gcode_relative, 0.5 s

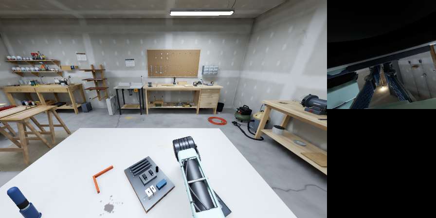R 362 -150 21, -80 -52 -31, 54 -84 0, 11. Base. Camera 13 135 721, 93 0 -37, 0 -100 0

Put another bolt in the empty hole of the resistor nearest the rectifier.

G91 G1 X0.0 Y-0.1 Z-0.9 A-0.1 B0.0 C0.3 S6.5
